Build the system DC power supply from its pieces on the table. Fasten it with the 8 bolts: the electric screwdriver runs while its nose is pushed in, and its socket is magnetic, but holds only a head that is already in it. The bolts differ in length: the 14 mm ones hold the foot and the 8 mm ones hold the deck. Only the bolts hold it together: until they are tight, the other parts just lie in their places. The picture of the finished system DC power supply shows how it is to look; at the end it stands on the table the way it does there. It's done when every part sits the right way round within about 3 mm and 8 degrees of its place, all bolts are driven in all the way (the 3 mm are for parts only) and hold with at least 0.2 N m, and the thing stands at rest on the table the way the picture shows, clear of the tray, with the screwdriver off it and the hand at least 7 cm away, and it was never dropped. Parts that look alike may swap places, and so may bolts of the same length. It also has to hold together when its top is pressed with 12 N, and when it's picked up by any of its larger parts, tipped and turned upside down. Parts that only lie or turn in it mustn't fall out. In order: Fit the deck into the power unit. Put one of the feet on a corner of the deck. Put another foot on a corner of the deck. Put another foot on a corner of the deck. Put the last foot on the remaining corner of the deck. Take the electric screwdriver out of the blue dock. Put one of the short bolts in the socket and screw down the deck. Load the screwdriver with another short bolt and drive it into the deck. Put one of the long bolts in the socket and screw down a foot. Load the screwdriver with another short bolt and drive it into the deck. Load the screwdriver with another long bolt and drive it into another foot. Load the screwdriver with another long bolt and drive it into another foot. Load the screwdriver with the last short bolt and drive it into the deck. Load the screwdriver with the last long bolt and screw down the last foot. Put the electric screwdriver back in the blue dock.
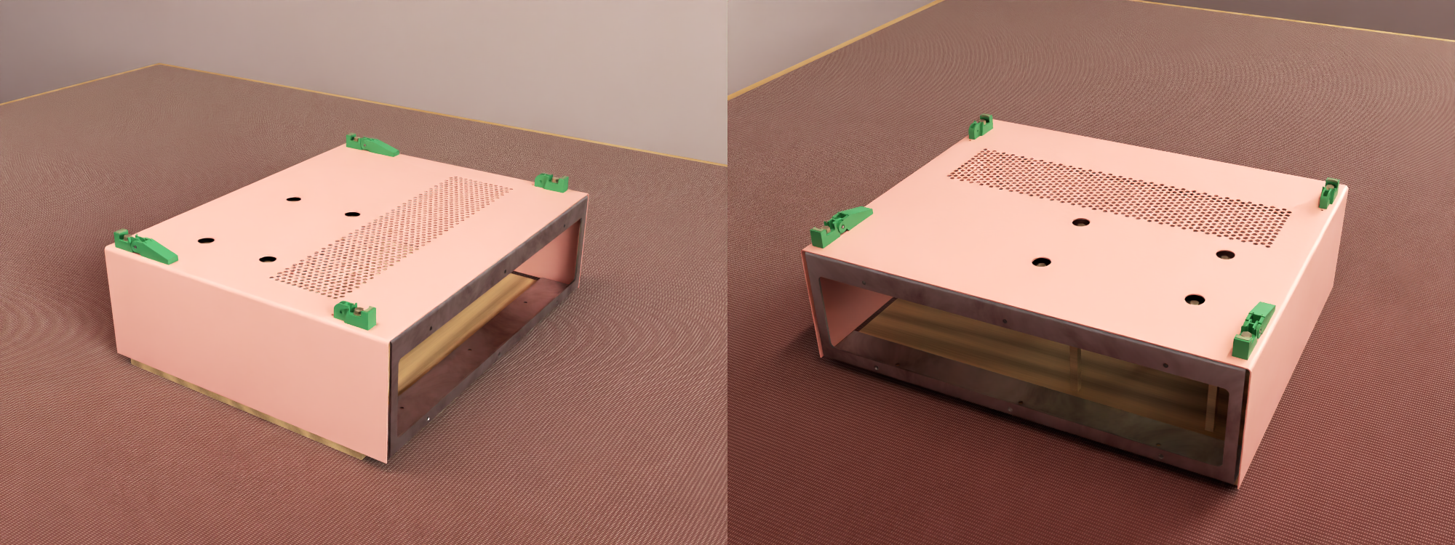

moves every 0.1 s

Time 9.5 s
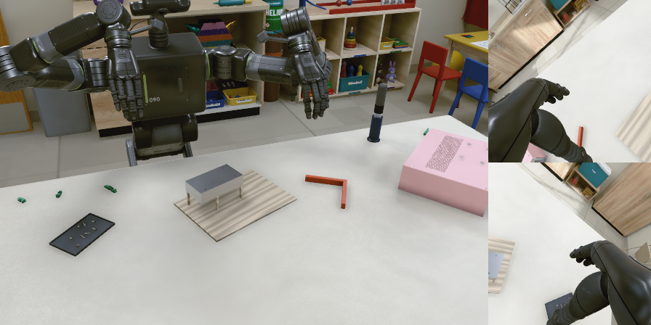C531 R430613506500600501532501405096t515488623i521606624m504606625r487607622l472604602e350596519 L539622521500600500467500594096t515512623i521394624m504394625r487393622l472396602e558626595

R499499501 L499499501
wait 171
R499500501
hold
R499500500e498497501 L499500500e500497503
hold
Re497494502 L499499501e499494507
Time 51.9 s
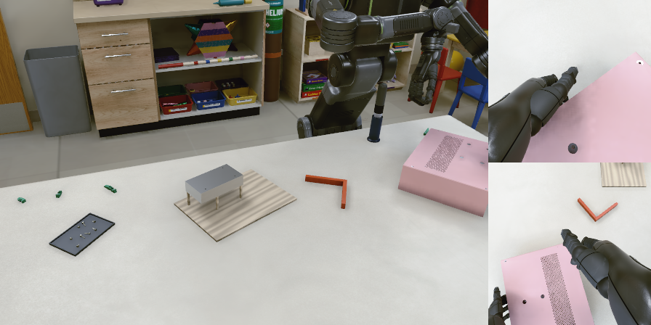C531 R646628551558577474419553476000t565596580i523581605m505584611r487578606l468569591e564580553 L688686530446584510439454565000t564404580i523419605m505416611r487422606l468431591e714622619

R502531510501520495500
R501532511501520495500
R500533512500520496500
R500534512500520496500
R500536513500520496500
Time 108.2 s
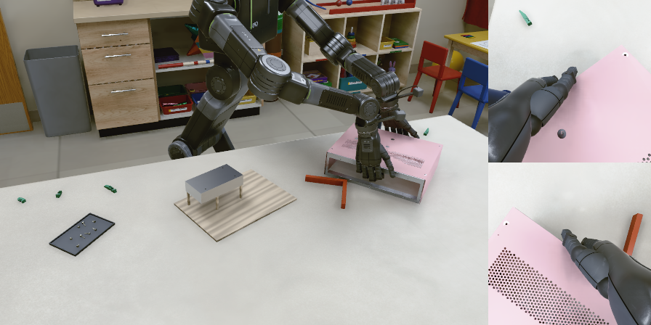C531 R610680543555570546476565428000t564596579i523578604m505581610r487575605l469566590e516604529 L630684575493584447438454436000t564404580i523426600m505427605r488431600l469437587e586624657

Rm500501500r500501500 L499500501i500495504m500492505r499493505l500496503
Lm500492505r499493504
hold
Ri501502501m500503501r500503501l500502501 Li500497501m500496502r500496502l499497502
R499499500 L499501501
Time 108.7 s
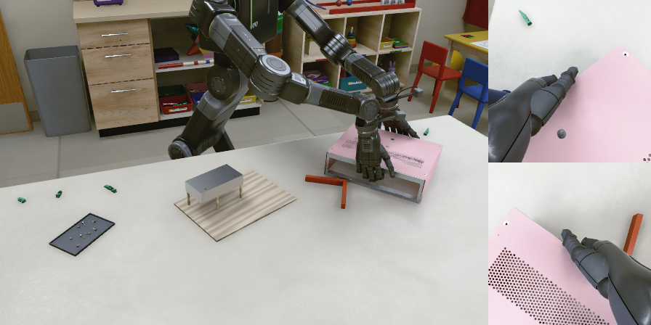C531 R610680543555570546476565428000t564596579i523579605m505583611r487577605l469567590e516605529 L630684575492584447438454436000t564404580i523421604m505417611r487423605l468432591e586624656

R498500498 L500504502
R493500491i500501500 L504504509t501501500
R488498483 L509500516
R489483484 L509484516t500501500
R494464491 L505464509e513490511
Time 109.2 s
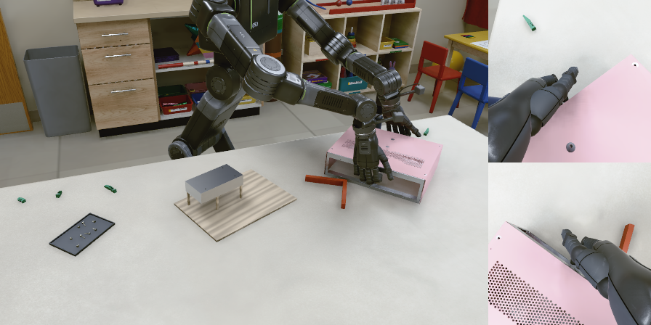C531 R606677537555570546476565428000t564596579i523580605m505584611r487578605l469568591e512603526 L633682579492584447438454436000t564405580i523419604m505416611r487422606l468431591e587624660

R499449499 L501449502500501500500
R500446505499499500500 L499445499500502500500
R493457513497493499500 L507456499501507498500
R482472519494487499500 L519469499502513496500
R474485523493483499500 L526480502503518494500
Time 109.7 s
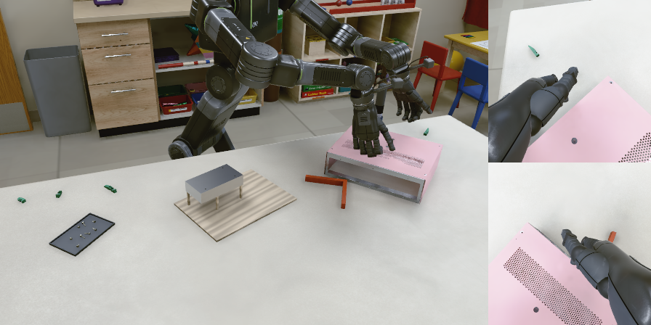C531 R601657542550572547485561422000t564596579i523580605m505584611r487578605l469568591e507593519 L638661579489586450429458444000t564405580i523419604m505416611r487422606l468431591e594616662

R473489522492482499500 L525484504503519494500
R474492519492482499500 L521486507502519494500
R475493517492482498500 L518485509502519494500e512488513
R476493515492482498500 L514485512502519494500
R477492513492482499500 L511483513502519494500
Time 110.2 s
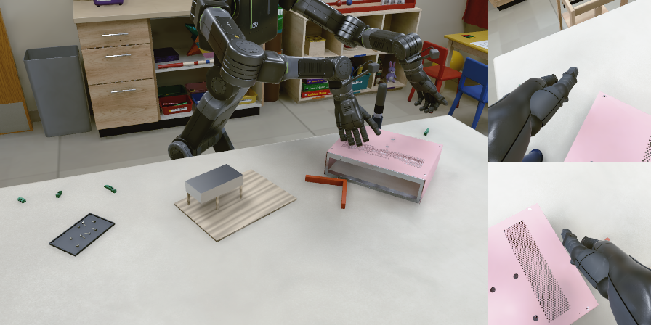C531 R587653551537578550513549414000t564596579i523580605m505584611r487578605l469568591e498590514 L648654583483589459410469470000t564405580i523419604m505416611r487422606l468431591e600610668

R478490511492482499500e487488494 L508483514502519494500
R478491511492482499500 L507482515502519493500
R478490511491482498500 L505482516502519493500
R479490510491482499500 L503482517503519494500
R480490508492482499500 L501481518503519494500
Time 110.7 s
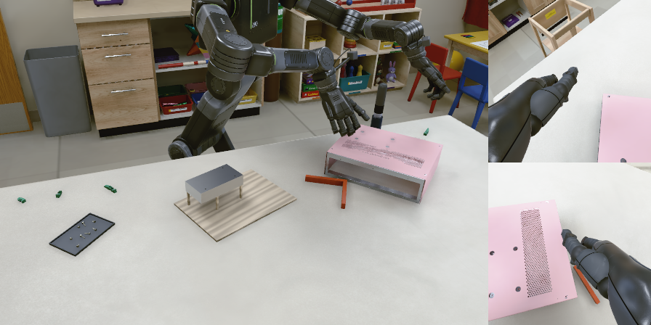C531 R576649556523585547542535416000t564596579i523580605m505584611r487578605l469568591e491585511 L651645591481593470402480501000t564405580i523419604m505416611r487422606l468431591e604606678

R482490506492482499500 L499482518502518494500
R483490505492482498500 L496482519502518494500
R484490504492481498500 L494482519503519494500
R485490502492482499500 L492482520503519494500
R486491501491482499500 L489482520502519495500
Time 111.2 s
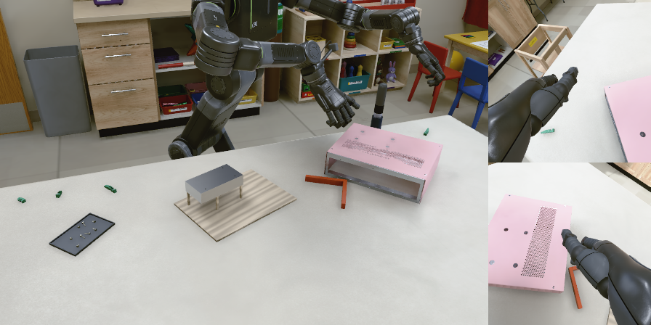C531 R567645557511591539568522430000t564596579i523580605m505584611r487578605l469568591e483581510 L648636601483597480406490533000t564405580i523419604m505416611r487422606l468431591e605603691

R488491500492482499500 L487481521502519495500
R489491498492482498500 L485480522502519494500e501488528
R491491495492482498500 L483481522503519494500
R492491494492482499500 L481483523503519495500
R494491492491482499500 L478483522503519495500
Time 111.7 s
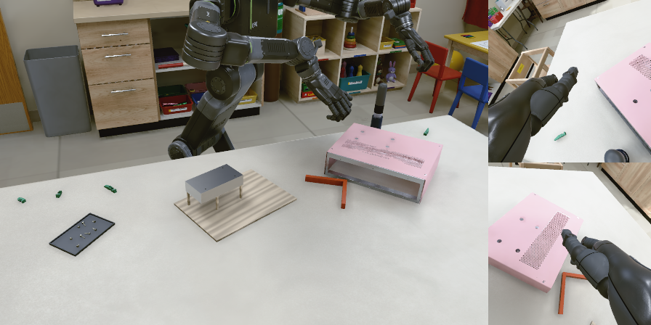C531 R562641554503596528587511453000t564596579i523580605m505584611r487578605l469568591e476577509 L640627612488599490422497562000t564405580i523419604m505416611r487422606l468431591e605598705

R495491491491483498500e489489499 L476484521502519494500
R497492489492482498500 L474484521502519494500e494490526
R500492487492482499500e491492500 L472485522503519495500
R502491485491482499500 L471484521503518495500
R503496484492482499500 L472490520503517495500
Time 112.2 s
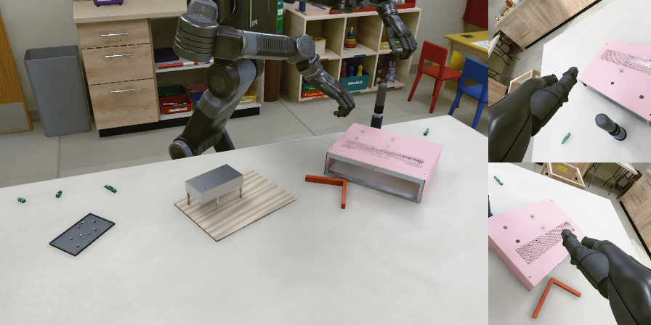C531 R561638547498599513598504481000t564596579i523580605m505584611r487578605l469568591e471573508 L627620623497600497446501584000t564405580i523419604m505416611r487422606l468431591e602592718

R504494483492482498500 L476491518502515496500
R505494483492483498500 L481492514501512497500
R505494485493486498500 L488495508501507498500
R505496488495490499500
R504497493497494499500 L499499501
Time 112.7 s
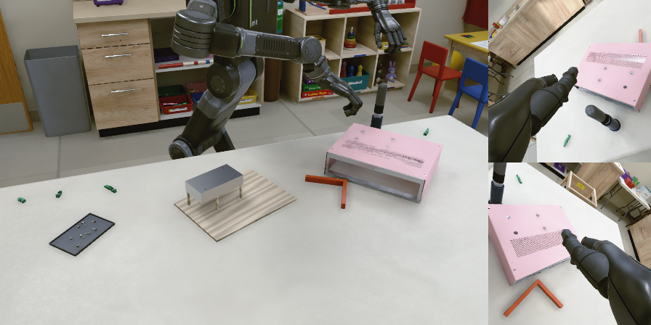C531 R564636538499600501600500506000t564596579i523580605m505584611r487578605l469568591e470570508 L620618627501600499459501591000t564405580i523419604m505416611r487422606l468431591e599590725

hold
hold
hold
hold
hold
R499499500 L499499500 B500502497
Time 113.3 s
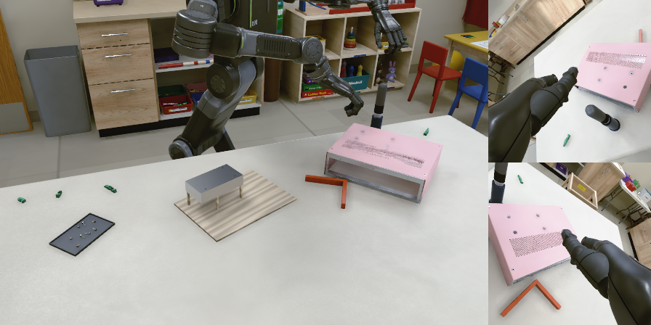C531 R564636538500600501600500507000t564596579i523580605m505584611r487578605l469568591e470570508 L620618627501600499459501591000t564405580i523419604m505416611r487422606l468431591e599590725

B501506490
B503512480
B504518471
B505523462
B507528454
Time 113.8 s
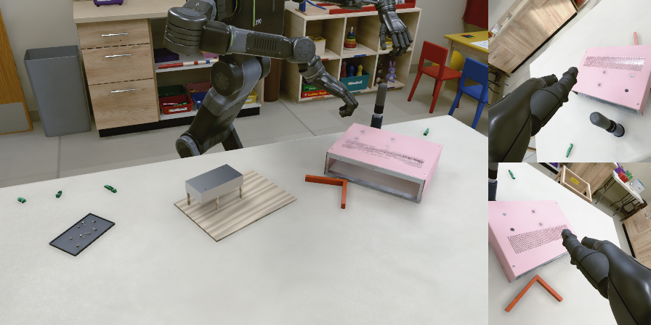C531 R560636538500600501600500497000t564596579i523580605m505584611r487578605l469568591e464570517 L625618621501600499468501595000t564405580i523419604m505416611r487422606l468431591e611590722

B509533446
B510537439
B510540434
B511543428
B513546424
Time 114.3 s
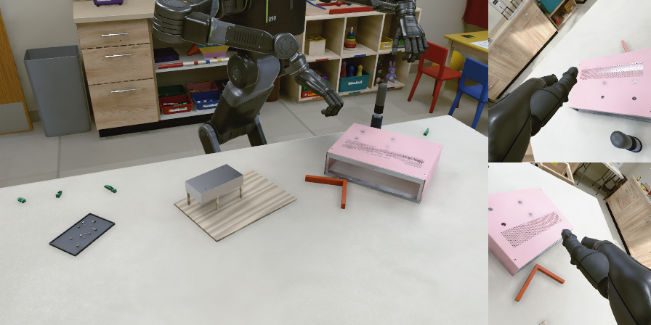C531 R550636540500600501596500473000t564596579i523580605m505584611r487578605l469568591e452570542 L633618606501600499492501600000t564405580i523419604m505416611r487422606l468431591e643590707

B514548421
B514549418
B514550417
B514550418
B514549419
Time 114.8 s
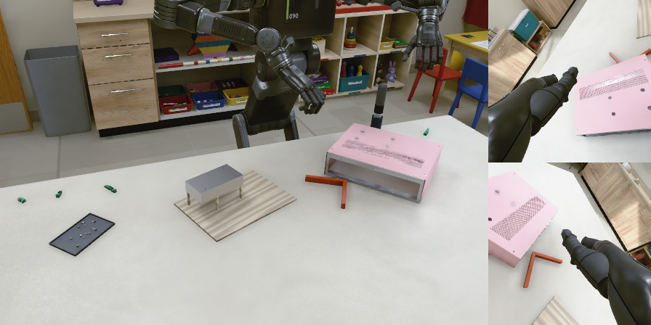C531 R539636547500600501583500445000t564596579i523580605m505584611r487578605l469568591e446570577 L638618584500600499522501597000t564405580i523419604m505416611r487422606l468431591e678590678

B513546422
B512545425
B511542430
B511540434
B509536441
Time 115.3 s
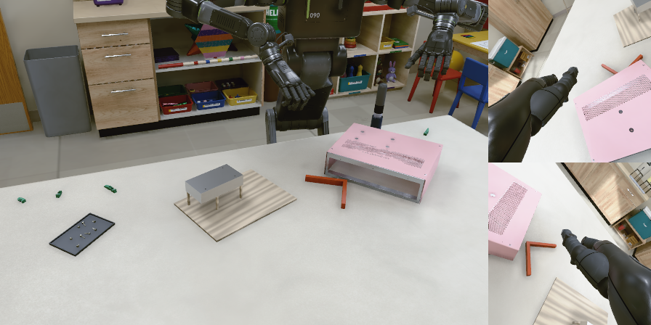C531 R532636554500600501566500425000t564596579i523580605m505584611r487578605l469568591e450570609 L637618564500600499547501588000t564405580i523419604m505416611r487422606l468431591e700590643

B508531449
B506526457
B505521465
B504515474
B502510484
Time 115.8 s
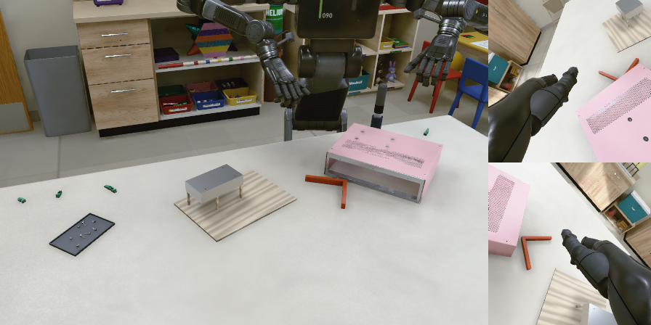C531 R529636559500600501555500417000t564596579i523580605m505584611r487578605l469568591e456570626 L634618554500600499559501581000t564405580i523419604m505416611r487422606l468431591e708590622

B501505493
hold
hold
hold
hold
